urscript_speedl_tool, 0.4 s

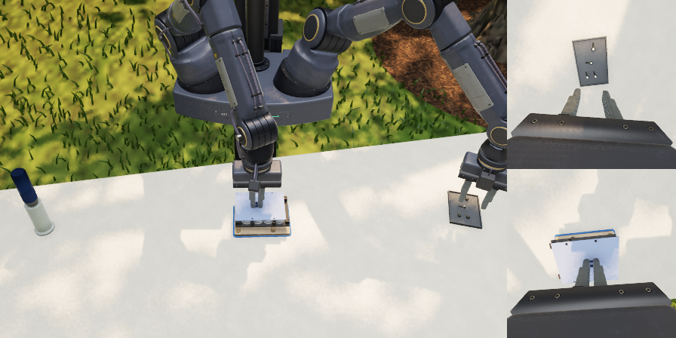R 12 849 765, 0 100 0, -100 0 -1, 7. L 536 834 760, 0 100 0, 90 0 -44, 41. Base. Camera 920, 0 69 72, 100 0 0

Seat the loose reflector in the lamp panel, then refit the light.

speedl(in_tool([-0.001, -0.001, 0.009, 0.00, 0.00, 0.00]), a=5) # right
rq_move(255) # right
speedl(in_tool([0.000, 0.000, 0.000, 0.00, 0.00, 0.00]), a=5) # left
rq_move(161) # left
set_base([0.000, 0.000, 0.000])
